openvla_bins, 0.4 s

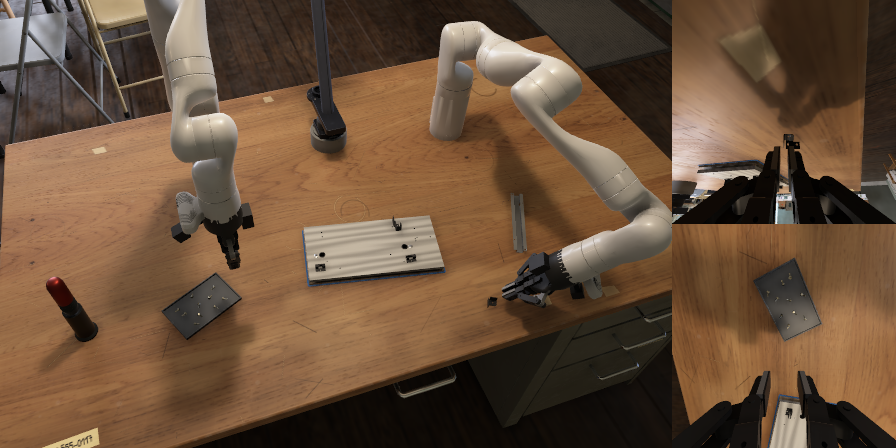R -210 59 1164, 0 64 77, -31 -73 61, 30. L 383 143 1251, -60 43 68, -17 76 -62, 8. Camera 1109, 0 -63 -77

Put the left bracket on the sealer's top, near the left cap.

128 128 128 128 128 128 90 120 134 137 128 128 128 27
